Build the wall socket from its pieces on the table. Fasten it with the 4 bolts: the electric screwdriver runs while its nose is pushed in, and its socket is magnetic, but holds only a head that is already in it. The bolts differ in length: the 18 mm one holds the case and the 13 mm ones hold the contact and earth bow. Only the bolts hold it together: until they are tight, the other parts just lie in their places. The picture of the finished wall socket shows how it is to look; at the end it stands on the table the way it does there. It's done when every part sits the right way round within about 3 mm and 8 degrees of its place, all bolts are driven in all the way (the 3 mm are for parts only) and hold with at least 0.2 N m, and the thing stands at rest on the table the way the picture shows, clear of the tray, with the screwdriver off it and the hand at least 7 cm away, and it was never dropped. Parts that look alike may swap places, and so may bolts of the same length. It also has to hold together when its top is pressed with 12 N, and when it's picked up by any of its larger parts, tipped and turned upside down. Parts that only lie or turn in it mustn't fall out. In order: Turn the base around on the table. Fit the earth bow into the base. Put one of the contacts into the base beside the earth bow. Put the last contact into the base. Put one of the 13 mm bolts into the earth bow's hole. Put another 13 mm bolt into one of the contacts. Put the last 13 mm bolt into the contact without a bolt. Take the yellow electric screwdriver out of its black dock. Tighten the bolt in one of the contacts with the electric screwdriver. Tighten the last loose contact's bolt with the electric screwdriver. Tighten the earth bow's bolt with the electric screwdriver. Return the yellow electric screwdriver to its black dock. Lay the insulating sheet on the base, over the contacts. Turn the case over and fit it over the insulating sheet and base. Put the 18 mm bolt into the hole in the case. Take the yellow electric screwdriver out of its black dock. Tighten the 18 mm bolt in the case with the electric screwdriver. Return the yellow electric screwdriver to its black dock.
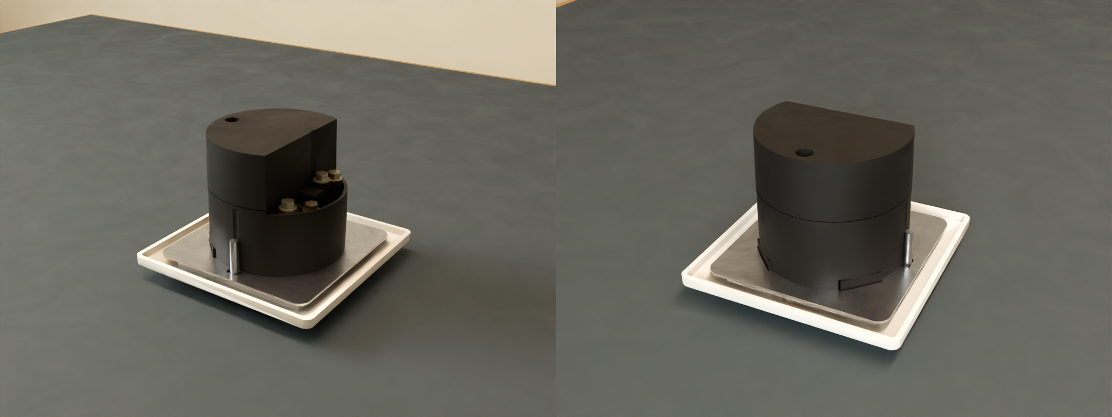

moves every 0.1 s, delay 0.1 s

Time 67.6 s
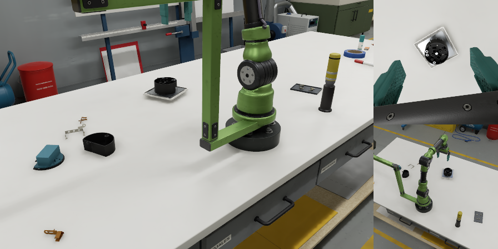C527 R488553550500600501424501435094e537501489

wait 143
R499504501500498500500
R498509502500494500460
R496519504500487499460
R494530507500480499460
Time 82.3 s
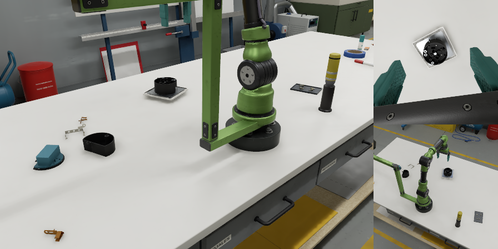C527 R488556550500600501429501430094e537501490

R492539510500475499500
R491543511500472499460
R491546511500471500470
R491547511500470500500
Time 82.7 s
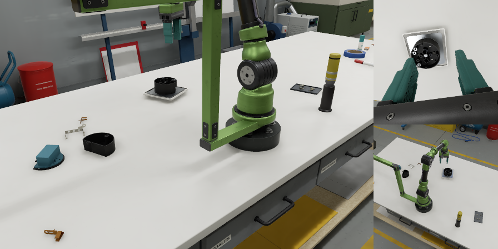C527 R484573554502600501460501408054e533503495

R490547511500471500500
R490546511500472501500
R491544511500474501500
R492540510500476501500
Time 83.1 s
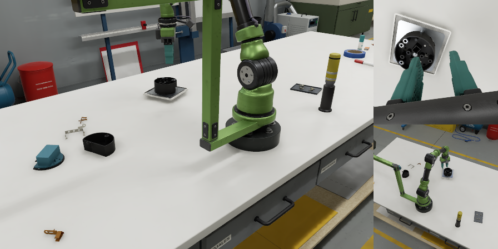C527 R480594559501600501503501400040e527507504

R494530507500482501500
R495518504500489501500
R497509502500495501500
hold
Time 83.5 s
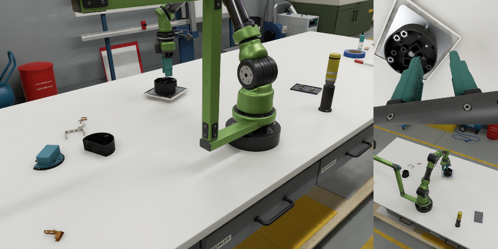C527 R477605562500600500526500404040e523511511

hold
R500499500500500500500
hold
R500500500
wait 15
R500500500500500500477
R500501500
R500504500
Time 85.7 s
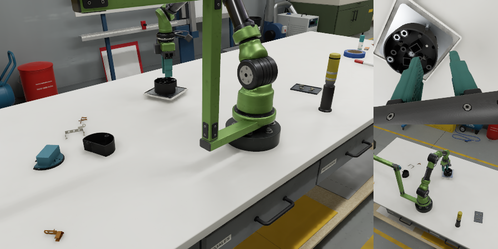C527 R477605562500600500527500404040e523511511

R500508500
R500511500
R500514500
R500515500
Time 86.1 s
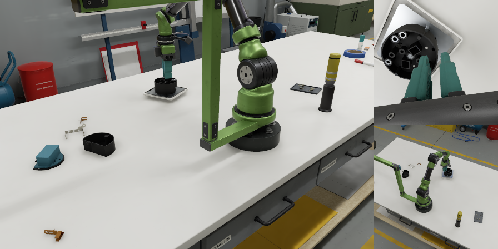C527 R477608562500600500527500404017e523512512

R500515500
R500514500
R500513500
R500512500
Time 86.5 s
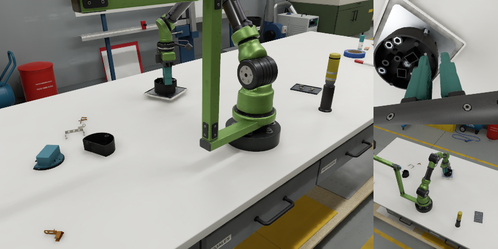C527 R477615562500600500527500404017e521514515

R500509500
R500505500
R500503500
hold
